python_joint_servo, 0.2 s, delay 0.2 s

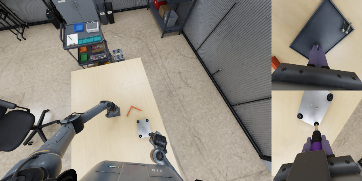R joints -37 16 -39 120 54 -75 -63, 139 -146 213, 0 1 -100, 76 -65 0, 29. L joints 28 24 -77 48 -37 -26 48, 362 241 15, 0 0 -100, 71 70 0, 3. Torso joints 708. Base. Camera 216 4 1055, 36 2 -93, 7 -100 0
right.servo_j([-0.641, 0.274, -0.673, 2.092, 0.936, -1.317, -1.099])
right.gripper.move(0.029)
left.servo_j([0.491, 0.422, -1.340, 0.840, -0.646, -0.453, 0.843])
left.gripper.move(0.003)
torso.move(0.708)
base.move(0.000, 0.000, 0.000)

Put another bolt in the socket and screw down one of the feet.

right.servo_j([-0.602, 0.301, -0.720, 2.082, 0.978, -1.341, -1.086])
right.gripper.move(0.000)
left.servo_j([0.490, 0.420, -1.340, 0.836, -0.643, -0.450, 0.842])
left.gripper.move(0.000)
